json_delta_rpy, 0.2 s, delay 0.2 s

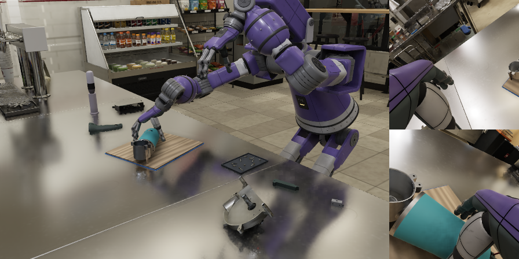R 670 -233 48, 0 1 -100, 74 -67 -1, 96, tips 15 -10 124, 21 104 125, 4 105 125, -12 105 122. L 575 74 348, 0 0 -100, -100 0 0, 96, tips 15 12 123, 21 -106 124, 4 -106 125, -13 -107 122. Base. Camera 1281 970 572, -53 -77 -34, -82 58 -2

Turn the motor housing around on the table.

{"right": {"position": {"x": -0.7, "y": -0.6, "z": -1.4}}}
